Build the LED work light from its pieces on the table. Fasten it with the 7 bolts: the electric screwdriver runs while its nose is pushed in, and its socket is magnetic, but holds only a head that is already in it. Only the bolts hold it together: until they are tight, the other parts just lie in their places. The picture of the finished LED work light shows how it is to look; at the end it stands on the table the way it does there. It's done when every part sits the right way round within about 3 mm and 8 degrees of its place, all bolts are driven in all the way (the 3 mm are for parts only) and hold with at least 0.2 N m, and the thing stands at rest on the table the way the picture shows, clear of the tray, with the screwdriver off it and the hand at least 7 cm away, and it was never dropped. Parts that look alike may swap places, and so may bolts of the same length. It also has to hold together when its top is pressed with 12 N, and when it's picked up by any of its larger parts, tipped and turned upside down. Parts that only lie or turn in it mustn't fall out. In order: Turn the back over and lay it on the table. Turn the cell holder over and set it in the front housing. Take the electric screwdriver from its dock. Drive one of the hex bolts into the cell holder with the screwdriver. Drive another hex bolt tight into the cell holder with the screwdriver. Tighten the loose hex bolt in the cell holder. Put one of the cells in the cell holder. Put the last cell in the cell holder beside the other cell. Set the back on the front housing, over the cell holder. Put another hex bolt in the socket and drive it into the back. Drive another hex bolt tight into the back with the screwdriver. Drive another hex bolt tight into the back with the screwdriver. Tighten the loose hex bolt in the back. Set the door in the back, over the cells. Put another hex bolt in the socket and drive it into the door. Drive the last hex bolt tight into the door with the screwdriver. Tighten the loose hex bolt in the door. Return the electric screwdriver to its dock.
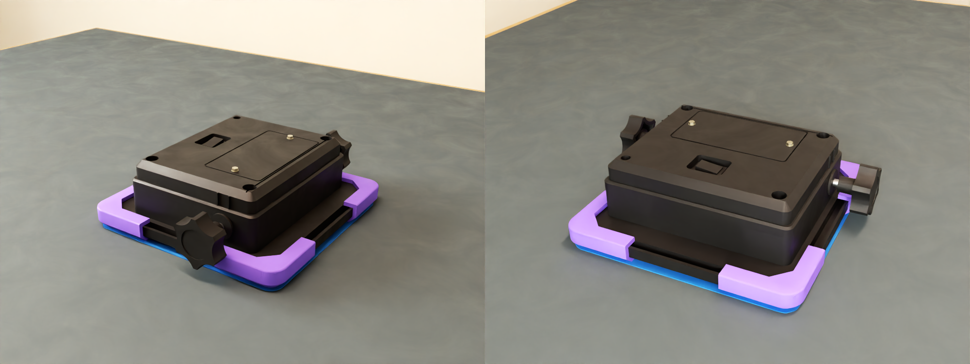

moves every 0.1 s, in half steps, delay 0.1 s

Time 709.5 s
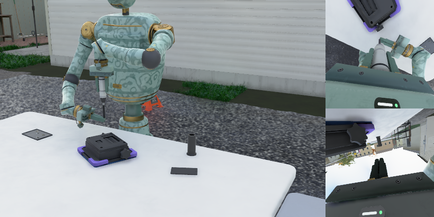C517 R421654714592520467534500594001e360622800 L420617713500600499401501516034e482569677

L500500502500522502500
hold
hold
L500500500
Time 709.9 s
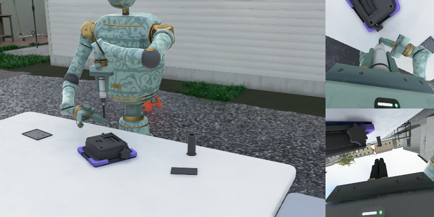C517 R420654714592520467534501594001e360622800 L420617713500600499403500525034e482569678

hold
L500500500500500500500
hold
hold
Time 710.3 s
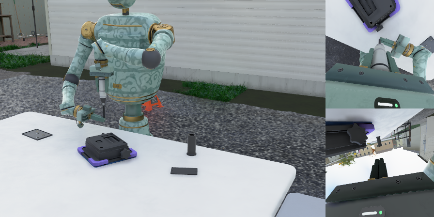C517 R421654714592520467534501594001e360622800 L420617713500600499403500525034e482569678

hold
hold
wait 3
R500498500500500500514
R500498500500500500510
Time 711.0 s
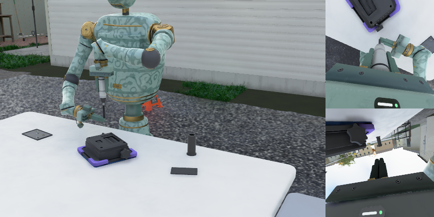C517 R420655714592520467534500594005e360622800 L420617713500600499403500525034e482569678

hold
hold
hold
R491500507 L502488498500504500500
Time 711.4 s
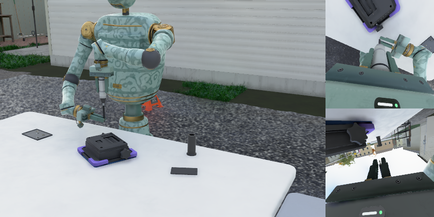C517 R420654714592519467534501594011e360622800 L420618713500600499403500525034e482570678

R476500513 L505478491500508500500
R455496518 L514480470500526500500e529502496
R438492522499498504500 L528488443500546500500
R425500528496490516500 L536496428500556500500
